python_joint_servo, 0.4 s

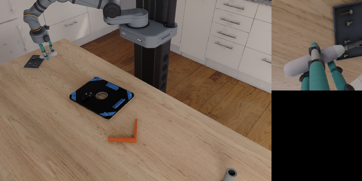R joints 34 4 60 72 -31 64 -117, 495 -405 808, -19 -9 -98, 92 -37 -14, 45. Torso joints 732. Base. Camera 1132 963 1651, -57 -52 -64, -67 74 0
arm.servo_j([0.598, 0.077, 1.044, 1.249, -0.534, 1.117, -2.034])
arm.gripper.move(0.045)
torso.move(0.732)
base.move(0.000, 0.000, 0.000)

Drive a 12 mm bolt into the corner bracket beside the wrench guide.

arm.servo_j([0.598, 0.078, 1.033, 1.264, -0.530, 1.116, -2.038])
arm.gripper.move(0.030)
